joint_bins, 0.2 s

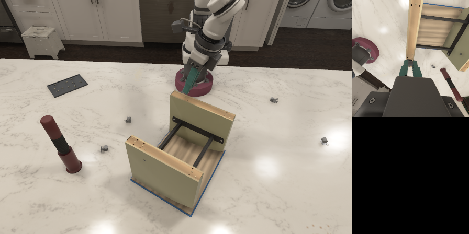R joints -1 10 110 -37 80 -77, 310 -51 230, -13 -22 -97, 87 -49 0, 12. Camera 796 -96 610, -69 2 -72, -1 100 4

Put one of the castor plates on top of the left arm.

128 130 131 131 120 132 0
